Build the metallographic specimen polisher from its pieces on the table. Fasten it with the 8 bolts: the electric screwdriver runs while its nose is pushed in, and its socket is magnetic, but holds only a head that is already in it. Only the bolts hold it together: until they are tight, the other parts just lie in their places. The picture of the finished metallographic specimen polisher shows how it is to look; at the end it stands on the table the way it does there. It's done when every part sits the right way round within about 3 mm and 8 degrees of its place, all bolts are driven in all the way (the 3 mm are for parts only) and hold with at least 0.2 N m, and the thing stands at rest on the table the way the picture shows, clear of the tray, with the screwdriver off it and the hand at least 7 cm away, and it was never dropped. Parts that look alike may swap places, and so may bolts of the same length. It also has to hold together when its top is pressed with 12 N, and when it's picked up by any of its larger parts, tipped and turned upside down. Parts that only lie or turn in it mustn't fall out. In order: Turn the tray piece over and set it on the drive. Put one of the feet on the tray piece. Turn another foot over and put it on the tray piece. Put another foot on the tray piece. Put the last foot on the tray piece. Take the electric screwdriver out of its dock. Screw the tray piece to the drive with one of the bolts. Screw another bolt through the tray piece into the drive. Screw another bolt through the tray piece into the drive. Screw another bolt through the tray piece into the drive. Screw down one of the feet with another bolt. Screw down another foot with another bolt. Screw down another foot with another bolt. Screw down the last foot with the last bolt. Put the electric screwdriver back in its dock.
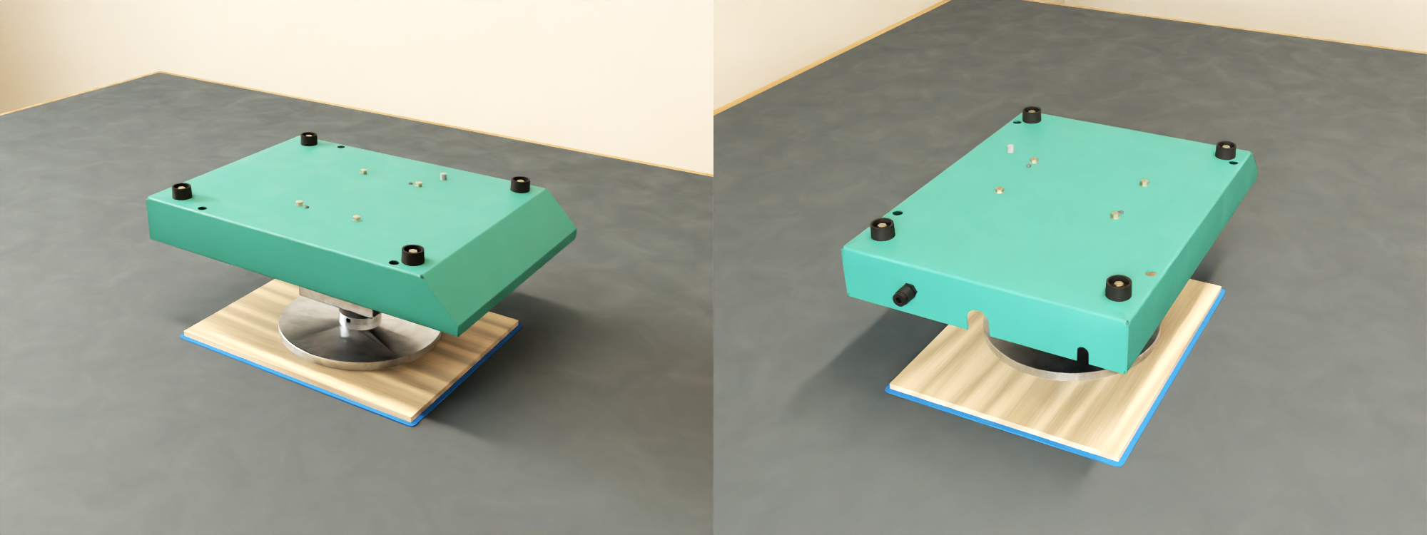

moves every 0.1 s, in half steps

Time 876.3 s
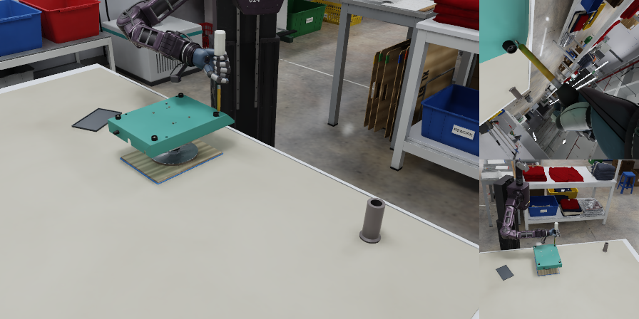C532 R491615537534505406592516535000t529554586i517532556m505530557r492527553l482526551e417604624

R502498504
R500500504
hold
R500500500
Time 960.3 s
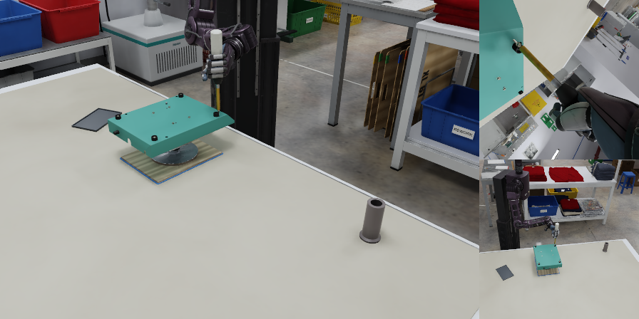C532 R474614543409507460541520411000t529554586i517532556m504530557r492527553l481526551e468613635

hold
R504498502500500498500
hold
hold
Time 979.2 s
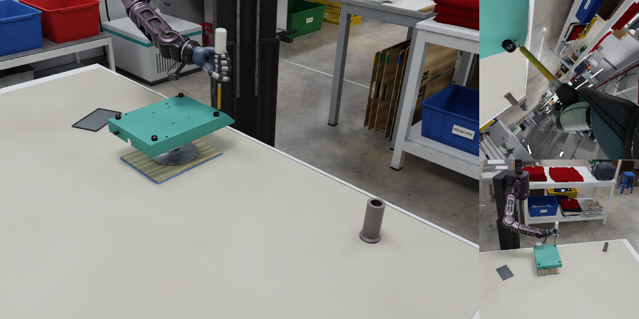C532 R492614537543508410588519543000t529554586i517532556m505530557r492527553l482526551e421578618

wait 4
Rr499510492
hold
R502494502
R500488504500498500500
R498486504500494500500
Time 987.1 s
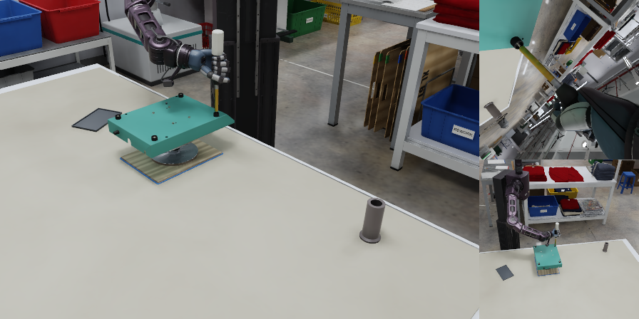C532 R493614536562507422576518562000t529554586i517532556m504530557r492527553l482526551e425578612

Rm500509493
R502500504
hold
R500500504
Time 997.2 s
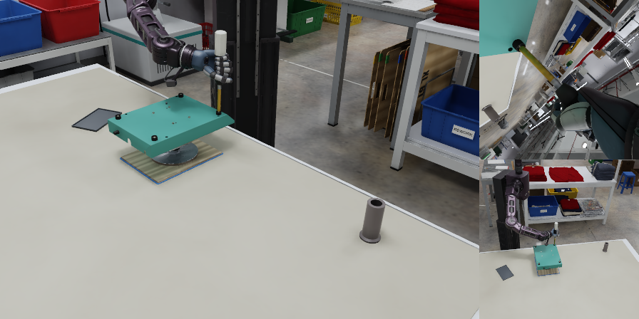C532 R495615539562508422576518562000t529554586i517532556m505530556r492527553l482526551e425581615

hold
Rm499510494r499511493
Rl500510488
hold
hold
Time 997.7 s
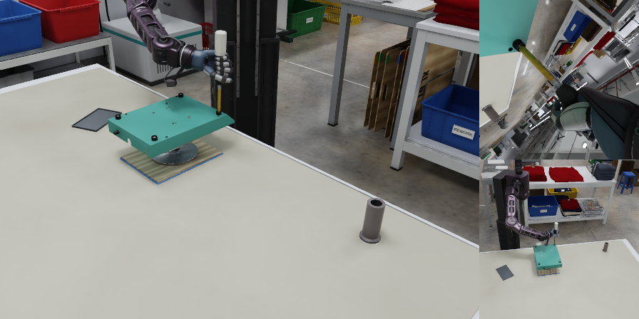C532 R495615539562508422576518562000t529554586i517532556m504531557r492527553l482526552e425581615

hold
hold
hold
hold
Rr499510492
hold
Rm500509493
hold
hold
Rl499509488
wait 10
Rl500509487
R502500502r498510493
R502504502
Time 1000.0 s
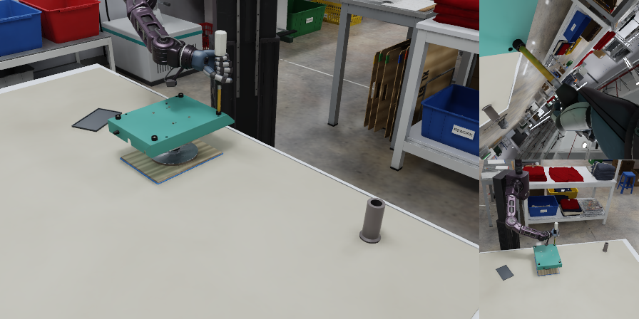C532 R495615539562507422576518562000t529554586i517532556m505530557r492527553l482526551e425581615

R502508500
hold
hold
R502504500
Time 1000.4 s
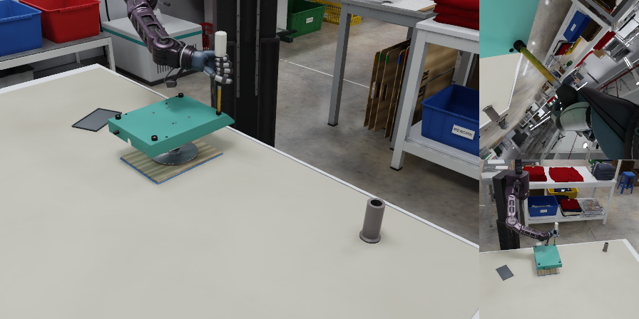C532 R495616538562508422576518562000t529554586i517532556m505530557r492527553l482526551e426581614

R502506500
hold
hold
hold
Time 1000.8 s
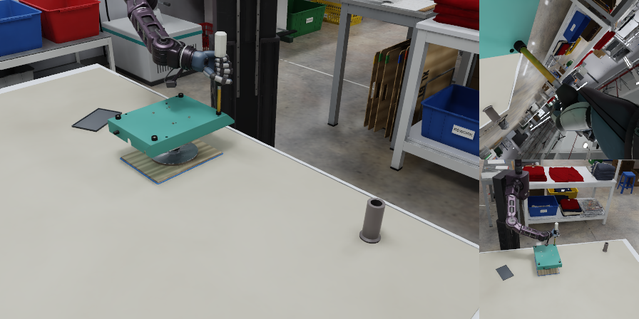C532 R495616538562508422576518562000t529554586i517532556m505530557r492527553l482526551e426581614

hold
hold
R502506502i501506492
hold
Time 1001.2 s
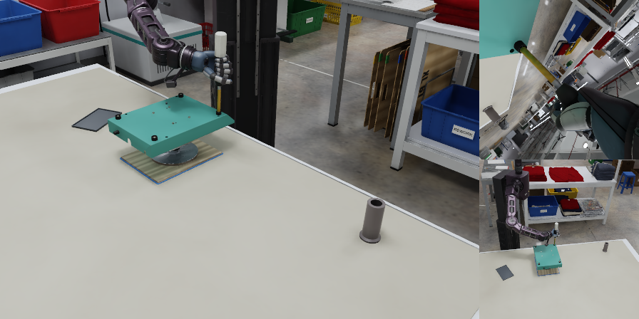C532 R495616538562508422576518562000t529554586i517532556m505530557r492527553l482526551e426581614

Rr499510492
hold
R502506500
hold
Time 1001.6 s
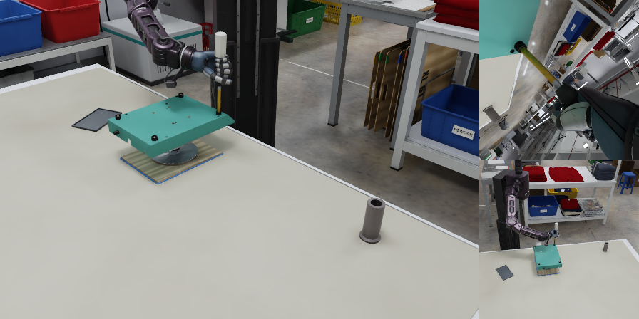C532 R495616538562508422576518562000t529554586i517532556m505530557r492527553l482526551e426581614

hold
hold
Ri500506491r499511493
hold
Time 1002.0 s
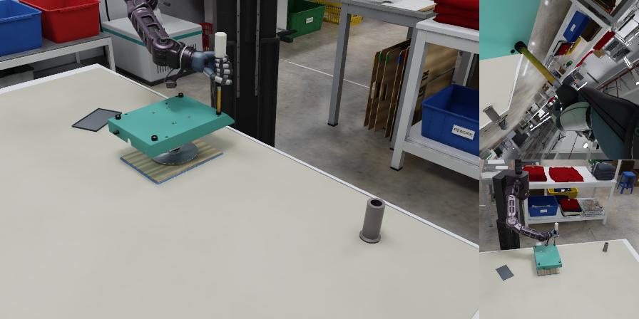C532 R495616538562509422576518562000t529554586i517532556m505530557r492527553l482526551e426581614

hold
Rm499510494e507516509
hold
hold
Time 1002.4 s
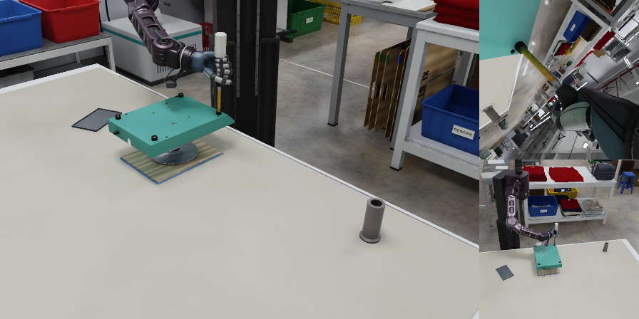C532 R495616538562508422576518562000t529554586i517532556m504530557r492527553l482526551e427583615

R502506502m500510493
hold
hold
hold
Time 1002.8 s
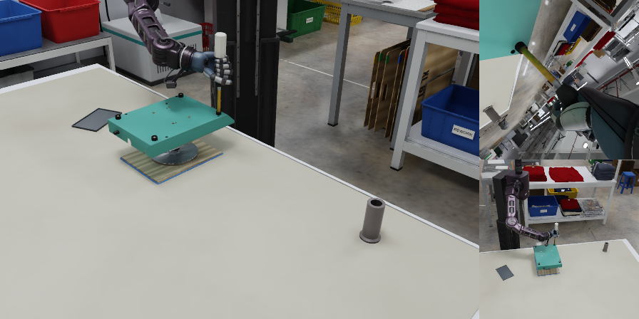C532 R495617538562508422576518562000t529554586i517532556m505530557r492527553l482526551e427583615

R502506500
hold
R502506502
hold
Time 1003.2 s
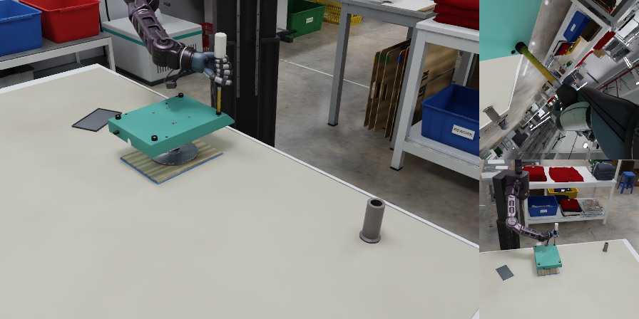C532 R495617538562508422576518562000t529554586i517532556m505530557r492527553l482526551e427583615

hold
R502506500
hold
R502506502i500506491
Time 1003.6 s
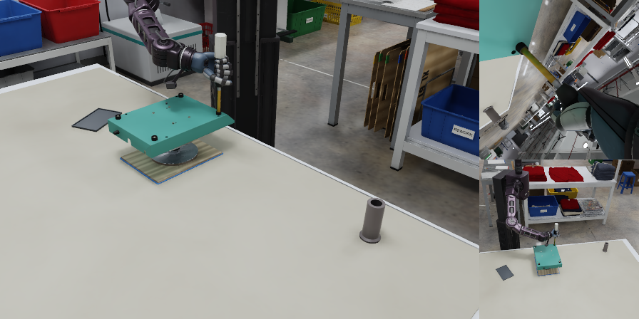C532 R495617538562508422576518562000t529554586i517532556m505530557r492527553l482526551e427583615

hold
hold
hold
R502506502
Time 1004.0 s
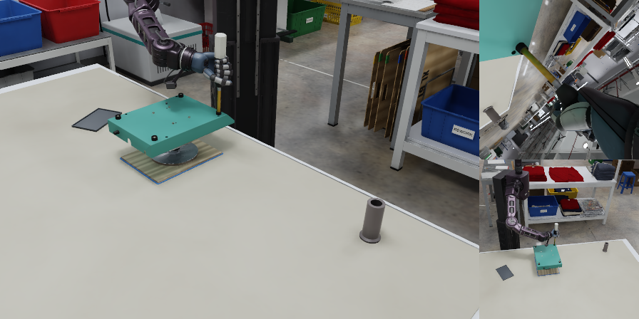C532 R495617538562508422576518562000t529554586i517532556m505530557r492527553l482526551e427583615

Rr498510492
hold
R502506500
hold
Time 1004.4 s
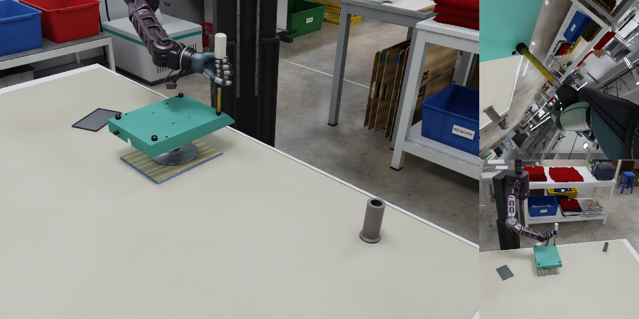C532 R495617538562508422576518562000t529554586i517532556m505530557r492527553l482526551e427583615

R504506500r499510492
hold
hold
R502506502
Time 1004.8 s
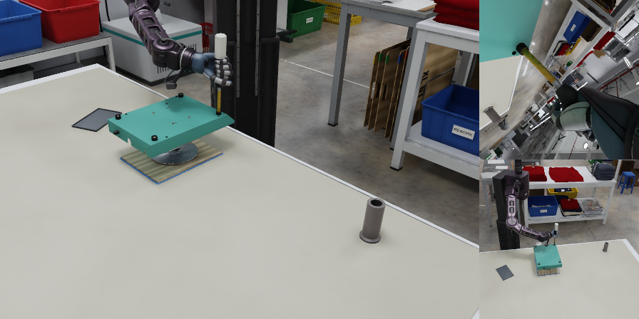C532 R495617538562509422576518562000t529554586i517532556m505530557r492527553l482526551e427583615

hold
hold
hold
Re509516507
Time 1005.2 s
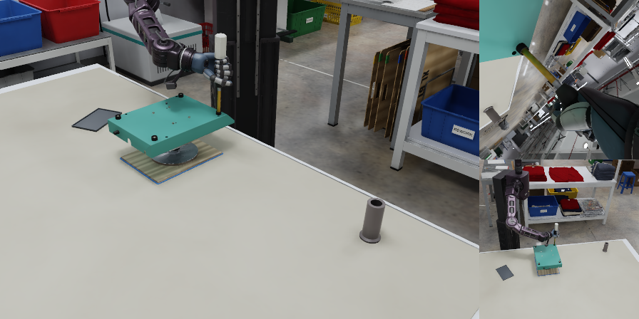C532 R495617538562509422576518562000t529554586i517532556m505530557r492527553l482526551e427583615

R502502500
R502494500
R504486502
R504482502
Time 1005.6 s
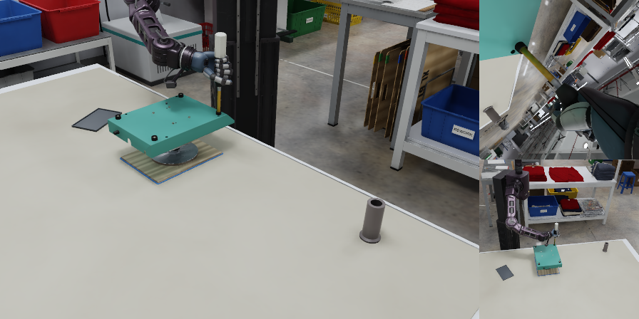C532 R495617538562509422576518562000t529554586i517532556m505530557r492527553l482526551e427584616

R502478502
R502488504
R502494502
hold
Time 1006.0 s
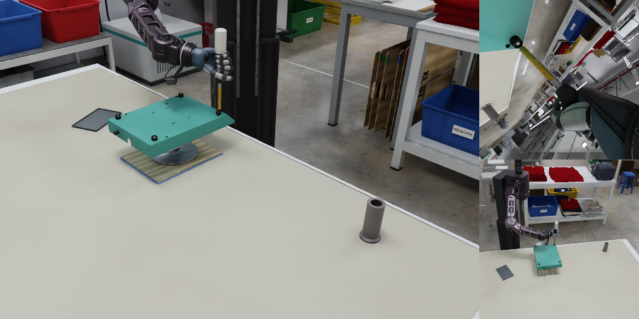C532 R495614538562507422576518562000t529554586i517532556m505530557r492527553l482526551e426583616

Rm500509493
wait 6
Rl500510488
Rr499511493
hold
hold
